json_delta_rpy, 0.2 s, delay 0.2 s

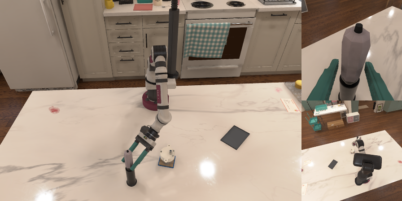R 562 -139 145, 58 -64 -51, -74 -67 1, 46. Camera 1133 -48 964, -77 1 -64, 3 100 -2

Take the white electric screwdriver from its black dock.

{}
